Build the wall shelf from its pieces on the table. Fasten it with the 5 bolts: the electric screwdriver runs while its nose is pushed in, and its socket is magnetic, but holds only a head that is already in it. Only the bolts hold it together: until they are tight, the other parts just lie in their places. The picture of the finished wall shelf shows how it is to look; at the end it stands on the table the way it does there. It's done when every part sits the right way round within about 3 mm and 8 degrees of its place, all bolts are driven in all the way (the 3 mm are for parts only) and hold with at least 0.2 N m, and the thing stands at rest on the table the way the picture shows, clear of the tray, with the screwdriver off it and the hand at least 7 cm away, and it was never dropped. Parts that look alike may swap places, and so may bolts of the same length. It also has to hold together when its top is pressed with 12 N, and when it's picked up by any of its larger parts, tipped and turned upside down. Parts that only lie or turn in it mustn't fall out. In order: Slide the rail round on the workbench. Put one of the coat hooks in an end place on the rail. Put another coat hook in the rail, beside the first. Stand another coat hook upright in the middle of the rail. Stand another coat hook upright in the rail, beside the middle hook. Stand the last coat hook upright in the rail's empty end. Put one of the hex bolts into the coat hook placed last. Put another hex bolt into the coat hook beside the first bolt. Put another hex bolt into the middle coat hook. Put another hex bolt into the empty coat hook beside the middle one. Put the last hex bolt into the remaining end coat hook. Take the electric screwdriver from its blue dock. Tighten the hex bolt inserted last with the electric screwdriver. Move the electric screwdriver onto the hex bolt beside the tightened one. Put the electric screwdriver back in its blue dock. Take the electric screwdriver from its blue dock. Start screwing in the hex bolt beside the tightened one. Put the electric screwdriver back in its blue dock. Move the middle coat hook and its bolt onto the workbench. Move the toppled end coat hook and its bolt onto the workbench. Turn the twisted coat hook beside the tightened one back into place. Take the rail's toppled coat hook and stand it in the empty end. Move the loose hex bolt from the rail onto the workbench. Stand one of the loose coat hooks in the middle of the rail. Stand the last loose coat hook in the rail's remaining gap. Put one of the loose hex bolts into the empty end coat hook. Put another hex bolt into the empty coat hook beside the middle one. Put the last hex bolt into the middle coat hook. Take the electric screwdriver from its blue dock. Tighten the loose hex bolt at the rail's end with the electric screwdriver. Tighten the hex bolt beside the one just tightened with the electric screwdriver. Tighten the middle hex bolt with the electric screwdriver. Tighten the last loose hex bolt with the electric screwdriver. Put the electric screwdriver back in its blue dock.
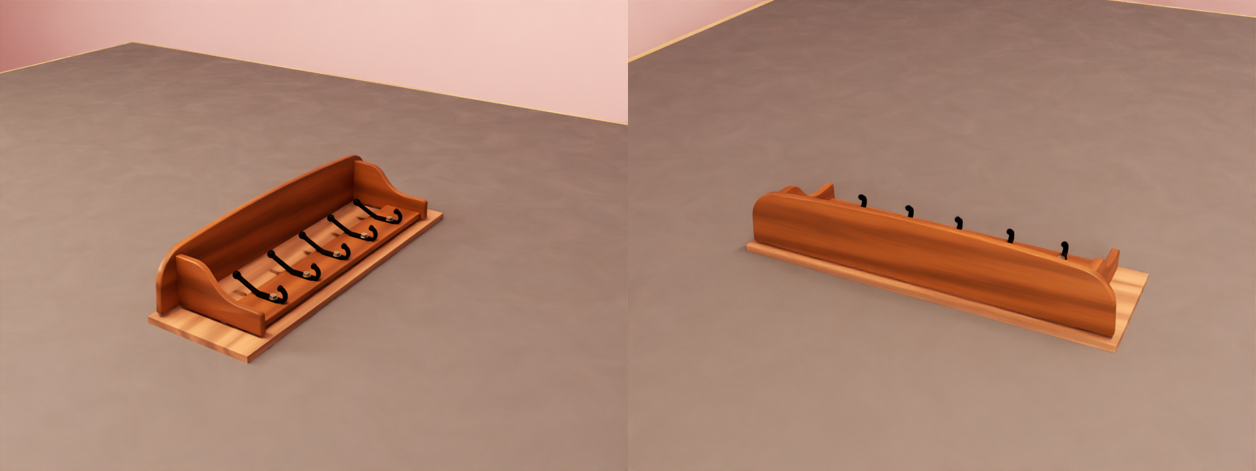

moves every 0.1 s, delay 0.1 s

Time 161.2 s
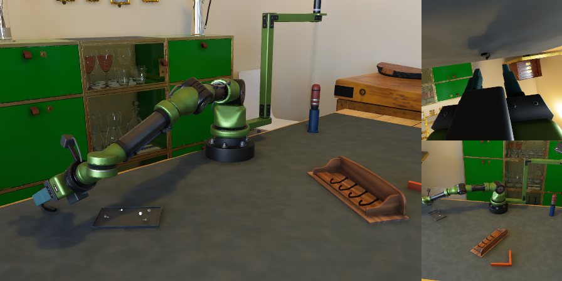C517 R398605463424550541452500412044e487550498

R499505499
hold
hold
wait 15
R500501500500500500486
R500503501
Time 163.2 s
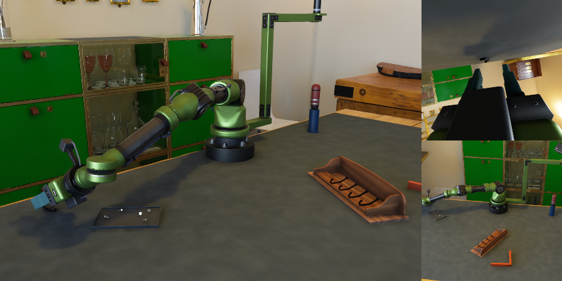C517 R398606463424550541452500412044e487554498

R500505501500499500472
R500506501
R500506501500499500500
R500506501
R500505501
